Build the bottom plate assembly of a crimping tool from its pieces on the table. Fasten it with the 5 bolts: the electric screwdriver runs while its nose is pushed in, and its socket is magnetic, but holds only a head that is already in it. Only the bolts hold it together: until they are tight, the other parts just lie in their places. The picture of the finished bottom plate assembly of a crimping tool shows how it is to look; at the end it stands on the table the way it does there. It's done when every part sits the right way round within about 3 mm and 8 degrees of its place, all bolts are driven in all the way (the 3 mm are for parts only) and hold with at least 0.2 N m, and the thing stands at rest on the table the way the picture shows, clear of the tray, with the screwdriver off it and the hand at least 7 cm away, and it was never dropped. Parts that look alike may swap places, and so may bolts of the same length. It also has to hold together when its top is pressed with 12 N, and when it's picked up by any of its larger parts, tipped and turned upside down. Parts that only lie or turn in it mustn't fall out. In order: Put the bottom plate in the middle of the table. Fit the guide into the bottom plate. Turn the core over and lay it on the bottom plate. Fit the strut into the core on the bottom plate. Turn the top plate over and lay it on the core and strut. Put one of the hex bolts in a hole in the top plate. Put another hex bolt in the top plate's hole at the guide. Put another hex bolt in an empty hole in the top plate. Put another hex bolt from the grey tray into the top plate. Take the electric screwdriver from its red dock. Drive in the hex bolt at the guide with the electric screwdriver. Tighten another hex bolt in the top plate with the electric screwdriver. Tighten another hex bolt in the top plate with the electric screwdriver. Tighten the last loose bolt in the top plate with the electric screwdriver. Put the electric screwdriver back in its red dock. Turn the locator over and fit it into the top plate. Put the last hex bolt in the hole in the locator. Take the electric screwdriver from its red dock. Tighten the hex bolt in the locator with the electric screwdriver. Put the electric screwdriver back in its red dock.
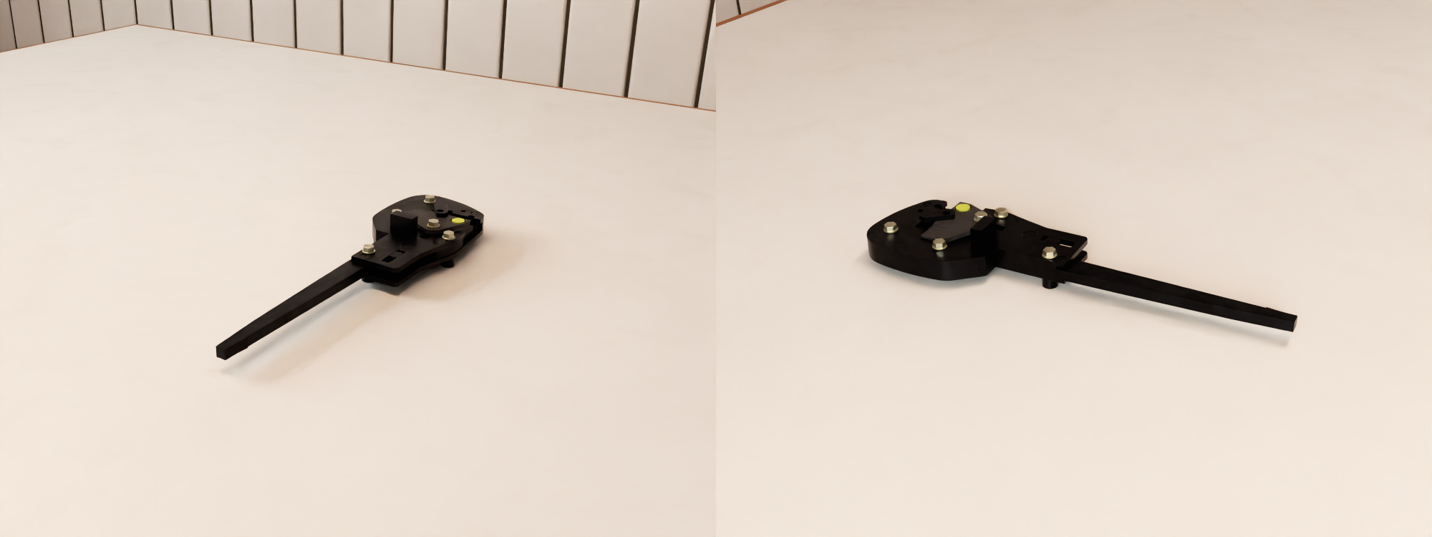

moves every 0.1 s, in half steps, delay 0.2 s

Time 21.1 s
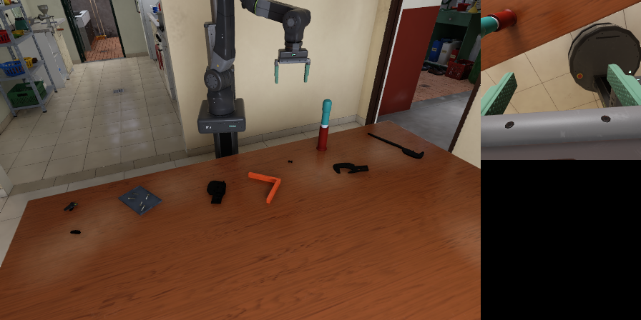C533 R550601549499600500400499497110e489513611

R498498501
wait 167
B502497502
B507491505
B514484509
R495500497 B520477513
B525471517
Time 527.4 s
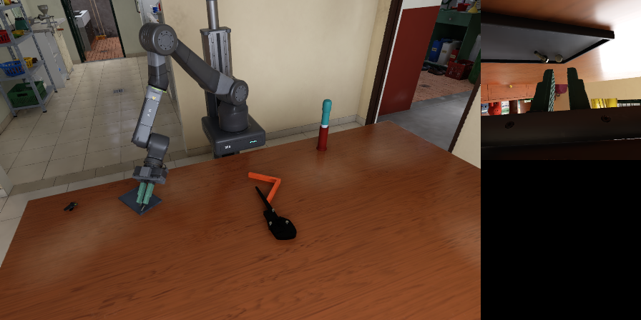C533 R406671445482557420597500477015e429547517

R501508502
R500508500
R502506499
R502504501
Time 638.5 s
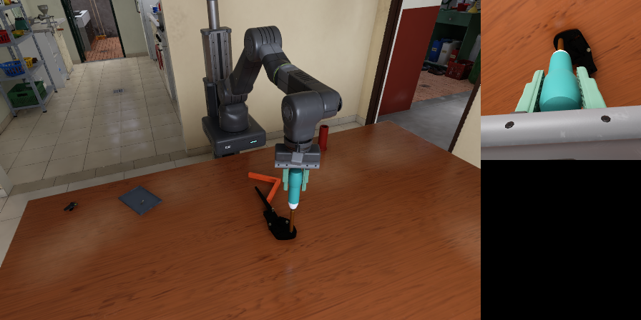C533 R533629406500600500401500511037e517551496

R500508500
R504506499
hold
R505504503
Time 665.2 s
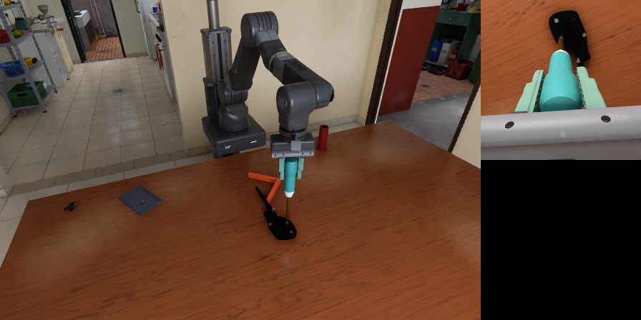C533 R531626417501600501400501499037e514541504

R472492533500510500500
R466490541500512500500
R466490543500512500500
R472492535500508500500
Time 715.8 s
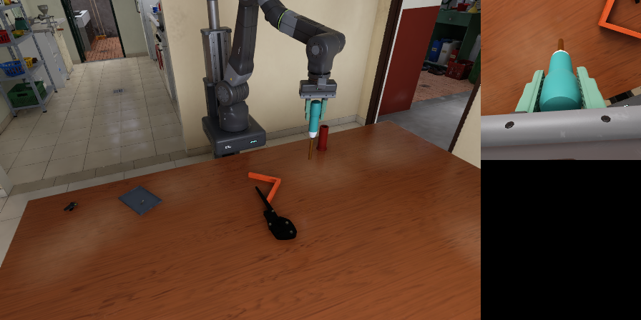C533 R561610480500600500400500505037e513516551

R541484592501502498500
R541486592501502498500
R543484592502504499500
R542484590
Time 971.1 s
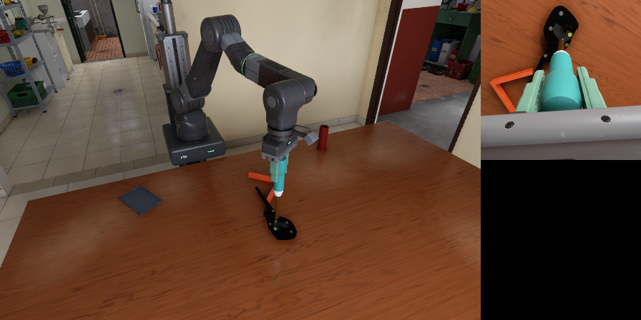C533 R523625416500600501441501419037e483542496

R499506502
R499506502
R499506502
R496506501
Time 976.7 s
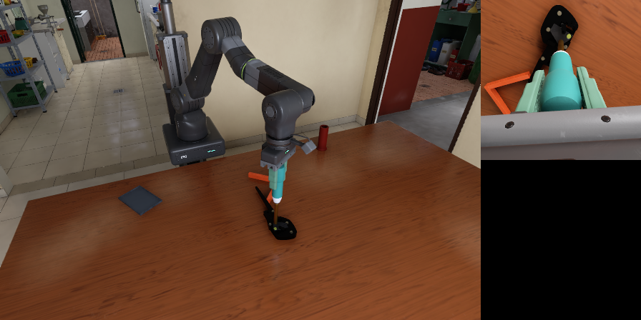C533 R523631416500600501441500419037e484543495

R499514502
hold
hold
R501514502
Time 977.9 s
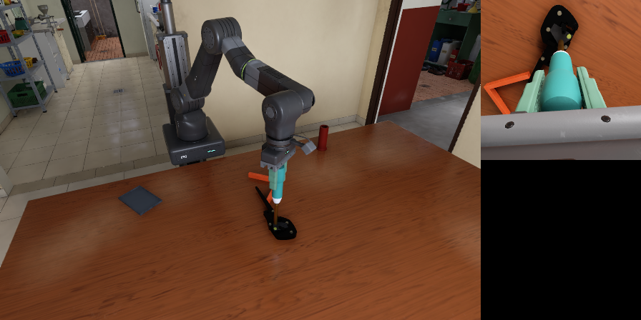C533 R523631416500600501441500419037e484543495

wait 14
R499514504500494500500
R499504504500488500500
R499478502502484499500
R498458501502484499500
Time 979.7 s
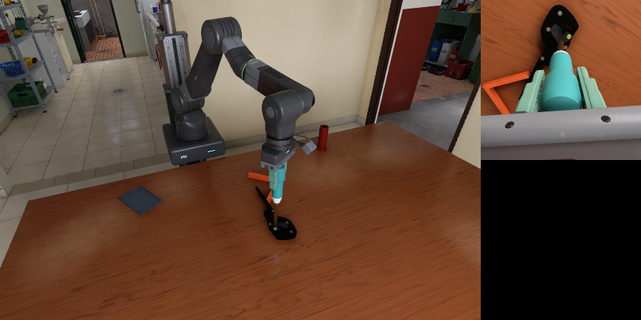C533 R523631416499600500444500417037e484543495

R499466502499490498500
hold
R498496501500500500500
hold
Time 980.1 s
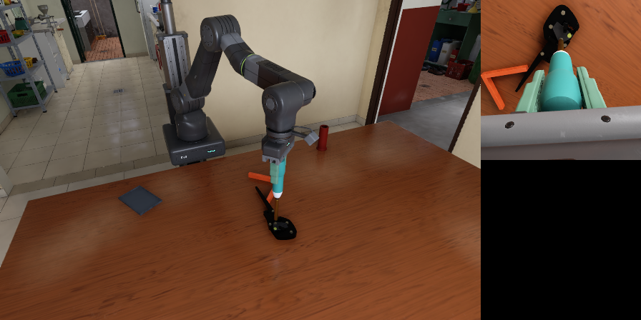C533 R523626416500600501452501413037e483542496

hold
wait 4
R499494502
R499484502
R500474506
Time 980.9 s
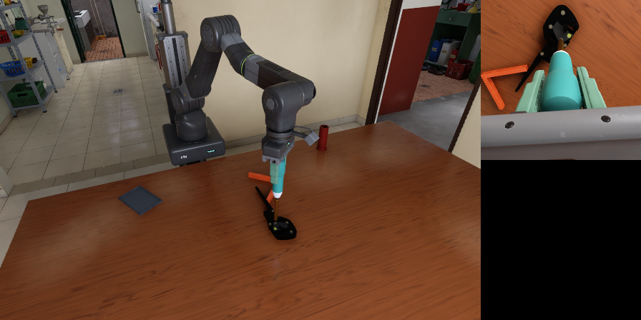C533 R523626416500600501451501413037e483542496

R511468526
R525468551
R538472575500502500500
R545478587500504500500
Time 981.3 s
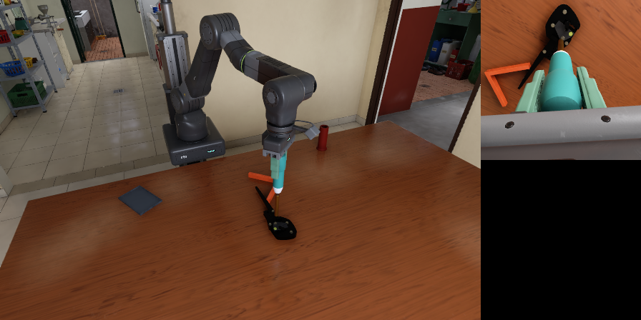C533 R524622418500600501451501413037e483540498

R548484590
R548486590502502499500
R546486589502504499500
R544486589
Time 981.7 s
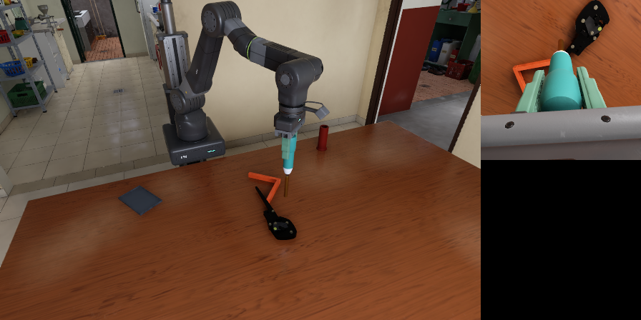C533 R534617436499600500450500413037e484533510

R544482591500502500500
R544482591500502500500
R544482591499504498500
R546484591
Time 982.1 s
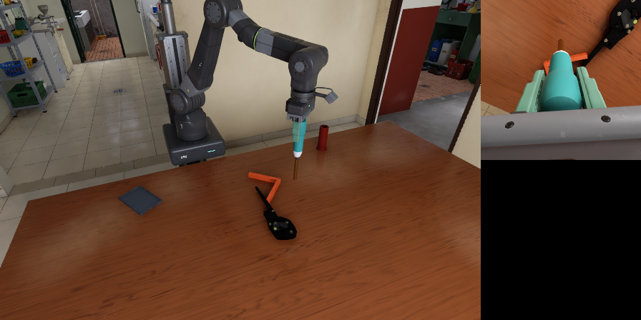C533 R545615456499600501448500415037e485528521

R546482591502502499500
R544482591502502499500
R544480591500504500500
R543480592
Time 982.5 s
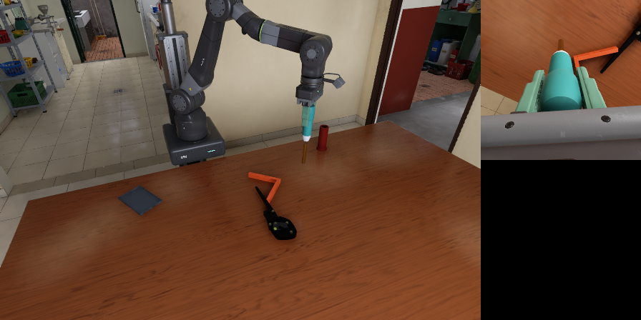C533 R555611476499600500446500416037e486525531

R544482591500502500500
R546482591501502498500
R547482593501502498500
R544484591500504500500
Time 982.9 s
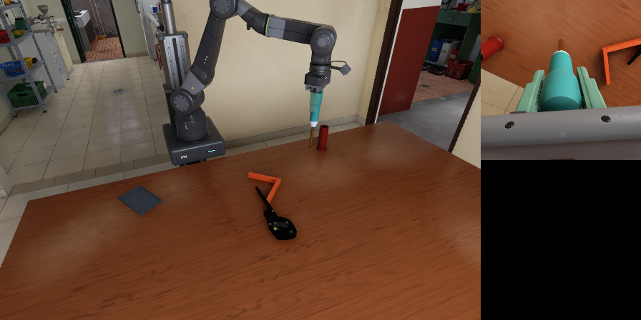C533 R566608496499600500444499417037e488524540

R546486589
R547486584502502499500
R541486578
R535488573499502498500
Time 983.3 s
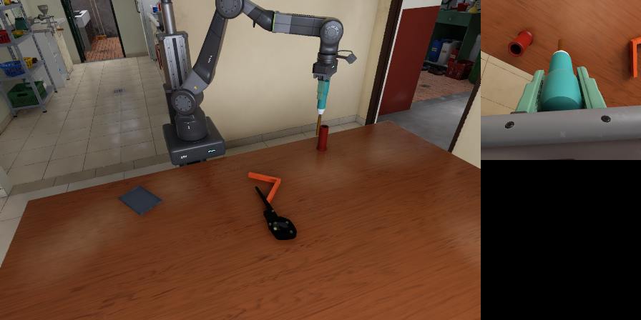C533 R577605516499600500442499418037e492525548

R531492566
R528498556
R519512538
R508524523
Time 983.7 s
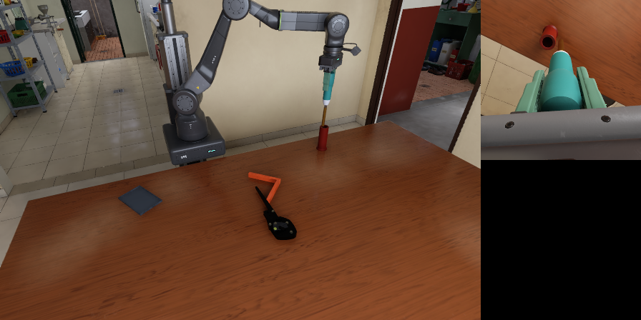C533 R586603533500600500441499419037e497527554

R500532508
R498538501
R498550499
R498562501
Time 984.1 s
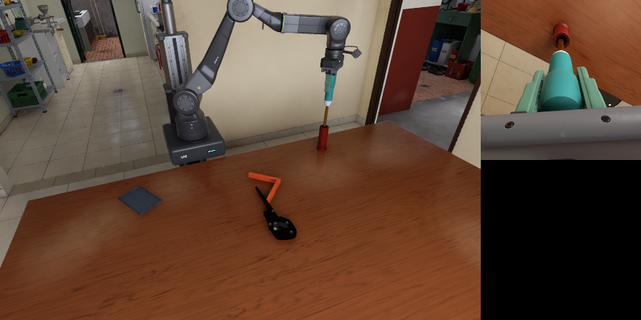C533 R589608538500600500441500419037e499529557

R498568501
R500566500
R498550501
R494534502
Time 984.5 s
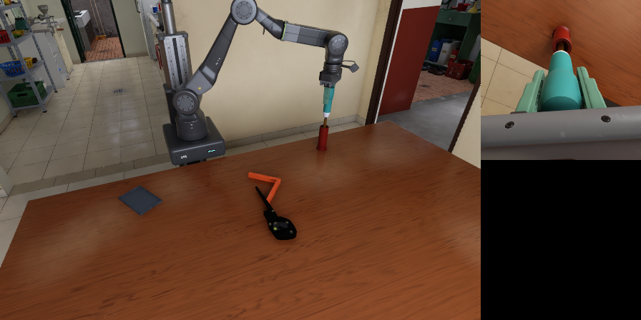C533 R589623538500600500441500419037e503532557

R494520502
R498516499
R499512498
R498510501
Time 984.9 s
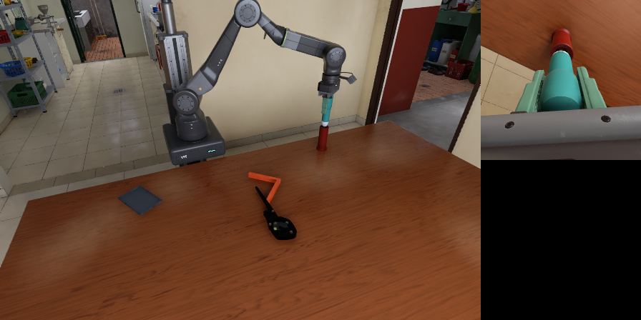C533 R588632539500600500441500419037e506534557

hold
R501500502502500499521
R501500502502500499500
hold
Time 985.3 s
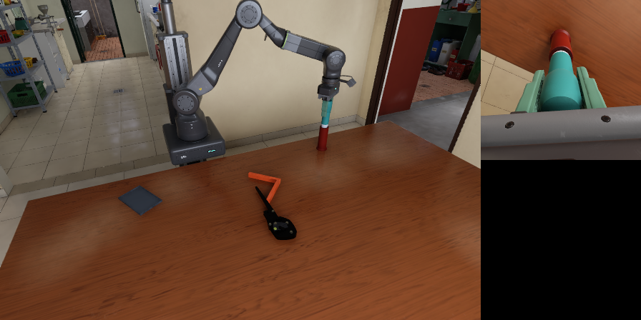C533 R588635538499600499441499419037e507535557

hold
hold
hold
hold
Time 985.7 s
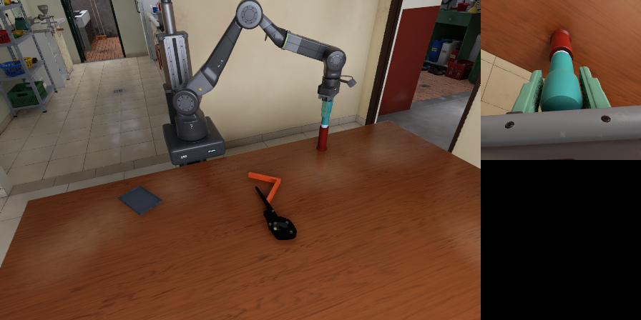C533 R589635538499600500441499419054e507535556

hold
hold
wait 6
R498492501
R498480501
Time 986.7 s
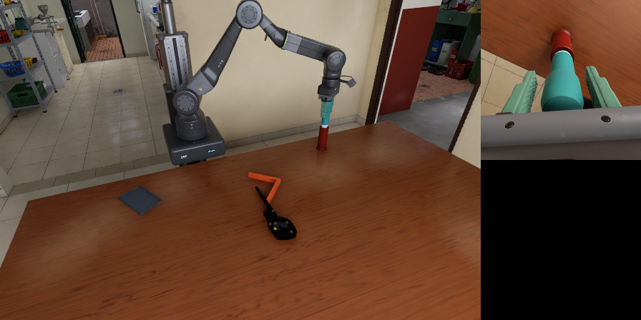C533 R589635539499600500441500419058e507535556

R498460499
R497438497
R498426499
R498422501
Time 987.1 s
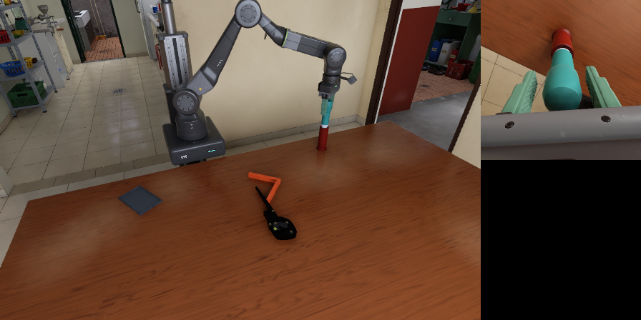C533 R589630538500600500441500419058e506534556

R499434502
R499456502
R498476501
hold
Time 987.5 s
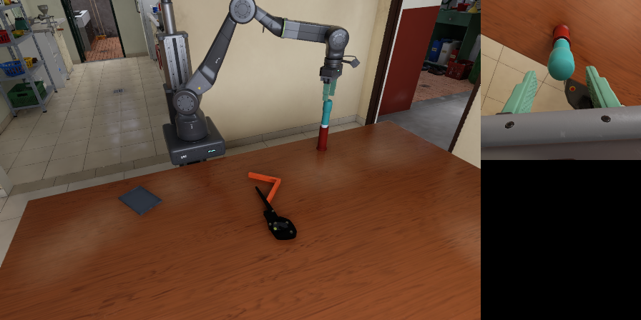C533 R589615538500600500441500419058e501530556

hold
hold
hold
R498498501
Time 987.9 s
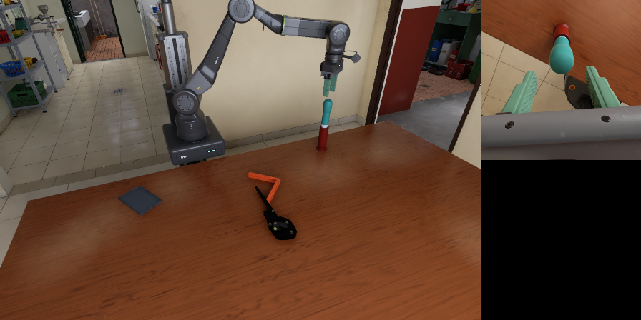C533 R589612539500600500441500419058e500530557

hold
hold
hold
hold
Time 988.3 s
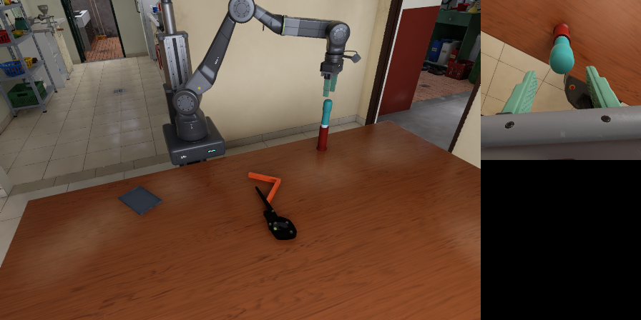C533 R589612539499600500441500419058e500530557

hold
hold
hold
hold
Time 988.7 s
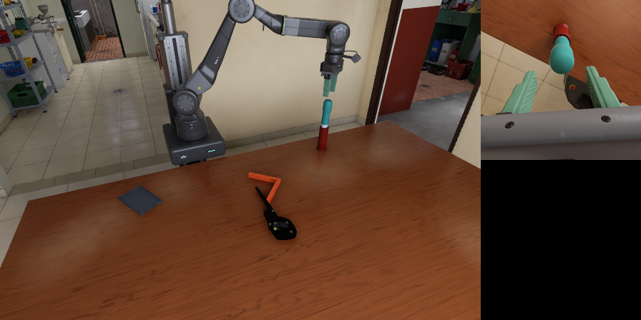C533 R589612539499600500441500419058e500530557

done
